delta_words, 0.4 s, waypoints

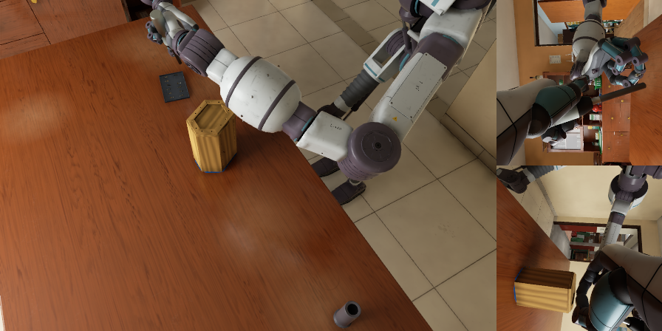R -206 763 908, -9 51 -86, 98 -12 -17, 0, tips 24 50 133, 28 66 134, 9 56 79. L -283 642 838, -88 45 17, -3 30 -95, 0, tips 83 -118 97, 31 -51 97, 8 -43 81. Base. Camera 1008, 0 83 55, 100 -1 0

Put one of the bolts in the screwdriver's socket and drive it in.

R right 5 down 2 near 13 tipnear 3 cw 1 tipright 2t501503498i500497499m500500500 L up 1 tipright 1t500500501i500500494m500496493 B500500500
